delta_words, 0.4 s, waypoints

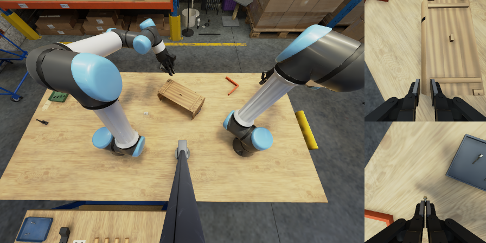R 629 763 644, -18 98 9, 71 20 -67, 2. L -75 646 635, 39 89 -25, -56 1 -83, 19. Camera 839, 0 93 38, 100 0 0

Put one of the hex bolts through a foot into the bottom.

R left 114 up 26 away 1 tipaway 17 ccw 21 tipleft 9 close 2 L right 68 up 33 away 18 tipaway 5 tipleft 7 close 7
